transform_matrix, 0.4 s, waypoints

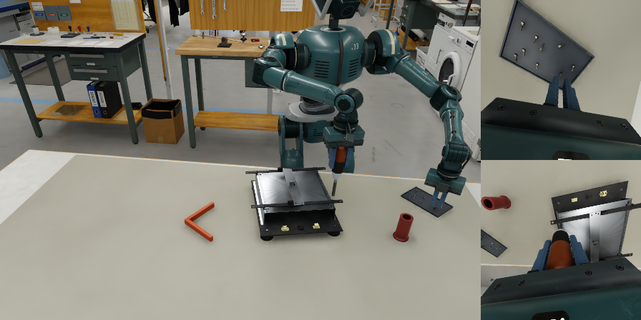R 569 -132 236, -1 -1 -100, 0 -100 1, 34. L 568 254 34, 0 0 -100, 68 73 0, 10. Base. Camera 1438 -528 822, -84 9 -53, 11 99 -2
right matrix: 1.000 0.002 -0.008 0.569 0.002 -1.000 -0.006 -0.132 -0.008 0.006 -1.000 0.236; gripper: 0.034
left matrix: -0.731 0.682 0.000 0.568 0.682 0.731 0.002 0.254 0.001 0.002 -1.000 0.034; gripper: 0.010
base: 0.000 0.000 0.000

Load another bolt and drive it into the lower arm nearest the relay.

right matrix: 1.000 0.002 -0.008 0.569 0.002 -1.000 -0.006 -0.132 -0.008 0.006 -1.000 0.235; gripper: 0.000
left matrix: -0.728 0.685 0.000 0.568 0.685 0.728 0.002 0.254 0.001 0.002 -1.000 0.032
